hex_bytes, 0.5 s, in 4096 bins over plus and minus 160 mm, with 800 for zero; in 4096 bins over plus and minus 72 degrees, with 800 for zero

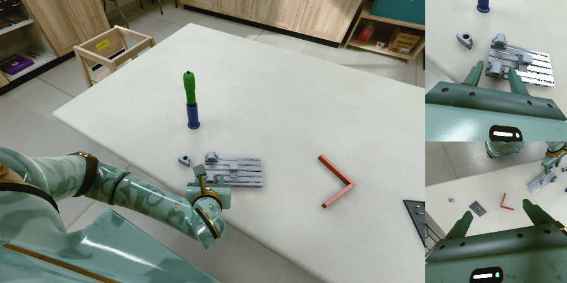R 309 136 95, 0 100 1, -87 0 50, 110. L -7 560 293, 4 60 80, 100 -1 -4, 54. Base. Camera 604, 0 79 61, 100 0 0

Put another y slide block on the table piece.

800800800800800800000ADD82A5EC80080080081D800800800
